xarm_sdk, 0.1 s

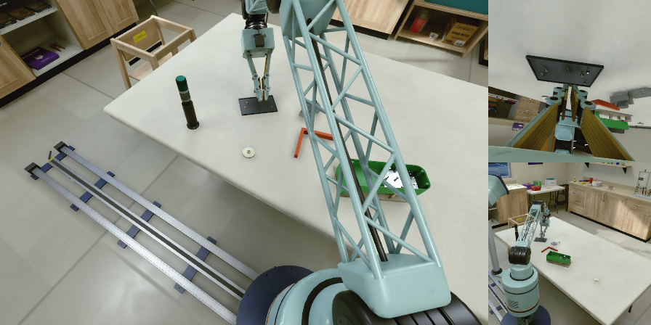R 776 171 50, -77 -14 -62, 18 -98 0, 6. Base. Head 2 57. Camera 51 213 663, 55 2 -84, 4 -100 0
arm.set_servo_cartesian([776.2, 171.3, 49.9, -179.6, 51.9, 10.9])
arm.set_gripper_position(31)
base.move(0.0, 0.0, 0.0)
head.move(2.5, 56.6)

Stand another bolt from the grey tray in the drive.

arm.set_servo_cartesian([773.3, 154.0, 79.3, -176.4, 47.0, 16.4])
arm.set_gripper_position(33)
base.move(0.0, 0.1, 0.0)
